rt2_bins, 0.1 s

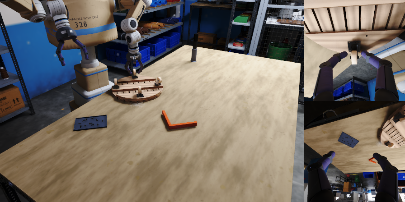R 433 -273 261, 42 0 -91, 0 100 0, 99, tips 0 -58 146, 0 57 147. L 368 121 63, -15 11 -98, -53 -85 -1, 35, tips 0 26 146, 0 -26 147. Base. Camera 1388 -650 606, -64 57 -51, 67 74 0

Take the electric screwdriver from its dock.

0 128 128 128 128 128 128 54 128 128 128 128 128 128 129 127 137 128 128 128 178 128 127 128 128 129 128 128 128 128
